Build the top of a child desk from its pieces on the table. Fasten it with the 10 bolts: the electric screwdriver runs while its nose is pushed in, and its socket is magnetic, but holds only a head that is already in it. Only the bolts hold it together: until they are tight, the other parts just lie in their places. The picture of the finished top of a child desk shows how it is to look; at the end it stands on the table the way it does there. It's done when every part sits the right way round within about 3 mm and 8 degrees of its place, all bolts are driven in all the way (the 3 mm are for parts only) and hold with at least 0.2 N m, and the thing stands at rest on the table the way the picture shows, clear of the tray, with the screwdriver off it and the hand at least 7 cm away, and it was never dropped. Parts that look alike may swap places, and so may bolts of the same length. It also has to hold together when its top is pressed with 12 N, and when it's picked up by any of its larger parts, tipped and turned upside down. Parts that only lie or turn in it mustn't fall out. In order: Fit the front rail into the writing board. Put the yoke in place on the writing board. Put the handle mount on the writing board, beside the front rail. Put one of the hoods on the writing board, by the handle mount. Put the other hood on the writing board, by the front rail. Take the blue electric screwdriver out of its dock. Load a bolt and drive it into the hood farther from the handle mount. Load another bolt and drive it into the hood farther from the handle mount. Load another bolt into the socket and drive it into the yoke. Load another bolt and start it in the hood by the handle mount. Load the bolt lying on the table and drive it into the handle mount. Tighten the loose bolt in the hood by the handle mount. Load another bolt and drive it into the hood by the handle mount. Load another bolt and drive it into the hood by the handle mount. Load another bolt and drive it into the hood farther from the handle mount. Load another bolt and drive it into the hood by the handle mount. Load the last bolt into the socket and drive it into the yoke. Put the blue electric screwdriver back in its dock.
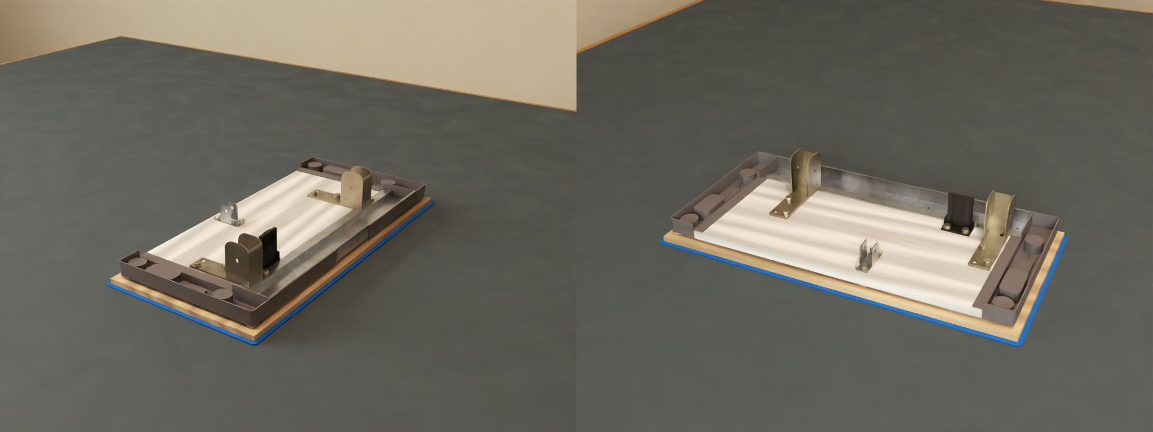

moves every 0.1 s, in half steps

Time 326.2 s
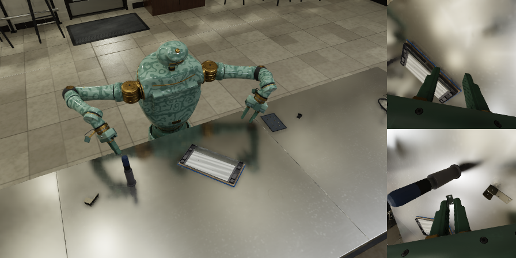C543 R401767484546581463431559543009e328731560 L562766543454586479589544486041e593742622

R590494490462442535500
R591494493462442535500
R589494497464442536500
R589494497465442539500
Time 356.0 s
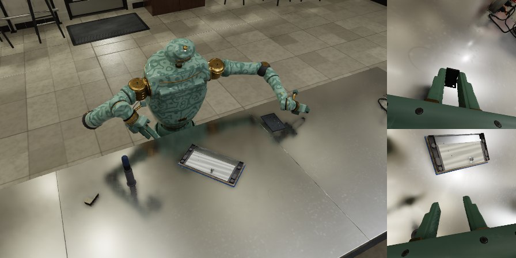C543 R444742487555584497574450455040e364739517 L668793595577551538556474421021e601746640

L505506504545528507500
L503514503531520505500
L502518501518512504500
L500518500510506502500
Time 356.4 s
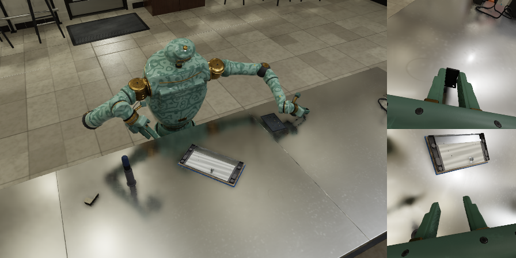C543 R444742487555584497574450455040e364739517 L669795596581545537543498409021e601747639

L500514500
L500508500
L499504502e503494497
hold
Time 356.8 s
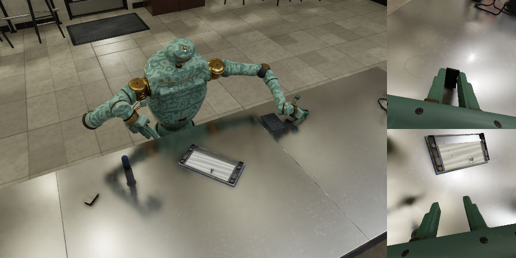C543 R444741487555584497574450455040e364740517 L669798595582544537542500409021e601748638

hold
R499498502
hold
hold
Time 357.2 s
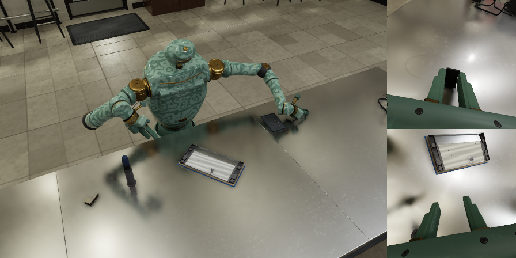C543 R444742486555584497574450455040e364740517 L669798596581544537542500409021e601747638

hold
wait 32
L500500500500500500515
L500500500500500500514
hold
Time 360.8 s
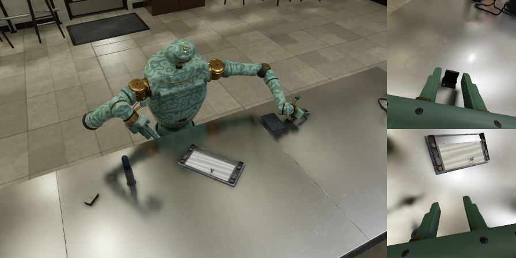C543 R444742486555584497574450455040e364740517 L669798595581544537542500409035e601747638

hold
L499496502
L496494498
L493488497
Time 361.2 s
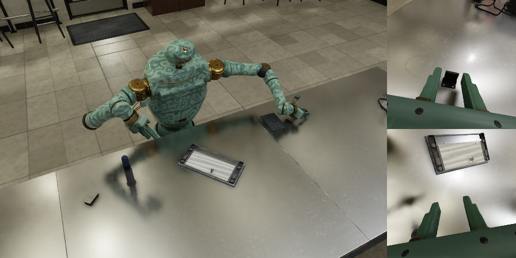C543 R444742487555584497574450455040e364740517 L668797595581544537542500409035e601747638

L488480497
L486474498495494502500
L486474498489486506500
L489478500481476507500
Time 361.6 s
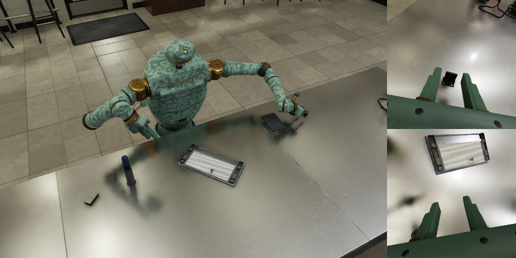C543 R444742487555584497574450455040e364740517 L665792594577549540548496412035e601746639

L496482505471464511500
L499488506463456514500
L501494507460450515500
L503498508458446516500
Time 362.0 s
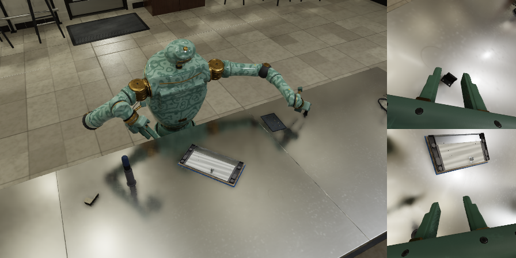C543 R444742487555584497574450455040e364740517 L665790595556568547576481438035e602745634

L503498503455446517500
L503496503455446517500
L503494503456448515500
L504494502456448515492
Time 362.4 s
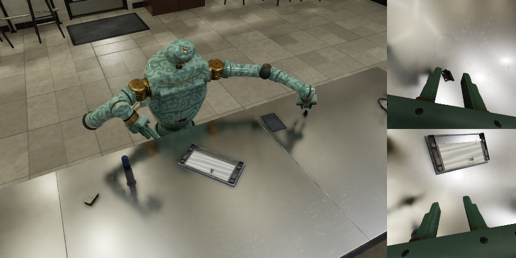C543 R444742486555584497574450455040e364740517 L666789596528588537596477482035e602744630

L504494500456448515500
L505494498456448515484
L505496498458450516500
L505498498463456514497
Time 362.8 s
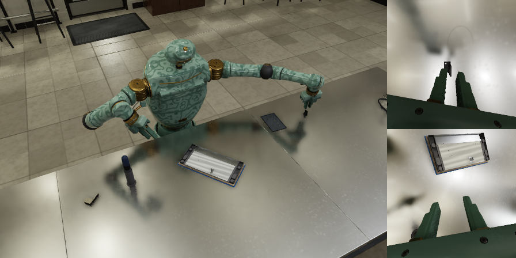C543 R444742487555584497574450455040e364740517 L667789595508598516597489521017e603742626

L505502498469464510500
L503504499479474508500
L502508501488486503500
L500508500496494500500
